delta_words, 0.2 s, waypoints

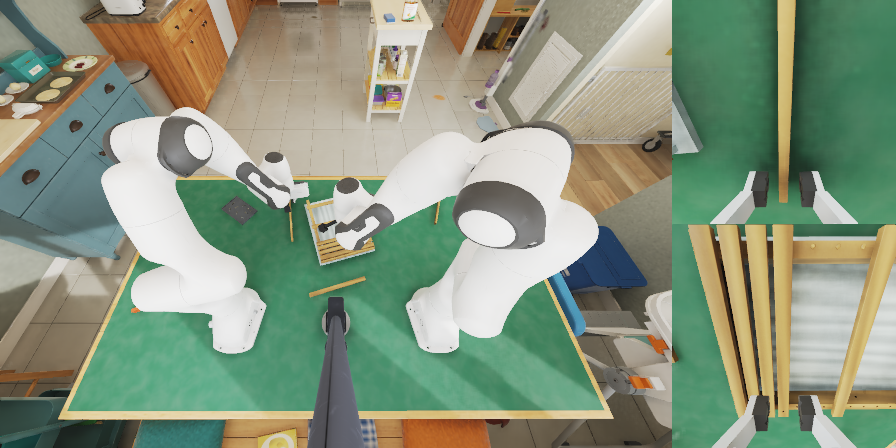R 43 793 430, 3 100 1, -28 0 96, 24. L -224 876 631, 2 100 1, -99 2 -17, 26. Head 0 60. Camera 1656, 0 87 50, 100 0 0

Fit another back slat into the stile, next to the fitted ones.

L down 1 tipaway 0 E500500
